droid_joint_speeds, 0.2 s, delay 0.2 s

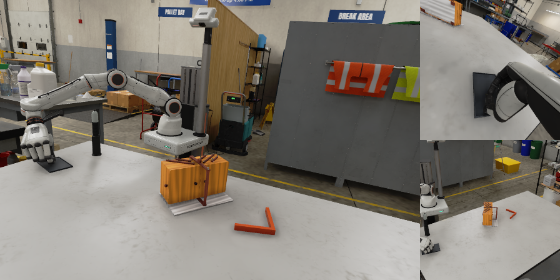R joints 25 59 59 -108 -92 111, 709 -124 2, -17 19 -97, 52 85 8, 0, tips 25 56 155, 27 77 157, 9 61 105, -14 57 94, -30 56 84. Torso joints 415. Base. Camera 1173 1024 503, -81 -51 -30, -56 82 10

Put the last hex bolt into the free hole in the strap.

[0.00, -0.04, 0.02, 0.01, -0.03, 0.03, 1.00, 0.000, 0.000, 0.000, 0.000, -0.009, -0.002, 0.000, 0.000, -0.006, 0.000, 0.005, -0.008, -0.004, 0.000, -0.006, 0.000, 0.000, 0.000, 0.00]
